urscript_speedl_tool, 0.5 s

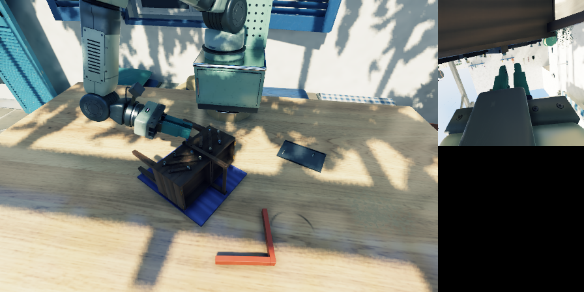R -84 338 446, 95 29 -9, 10 -1 100, 14. Camera 502, 1 66 75, 100 -1 0

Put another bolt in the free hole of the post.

speedl(in_tool([-0.064, 0.064, 0.162, -0.57, 0.72, -0.21]), a=5)
rq_move(208)
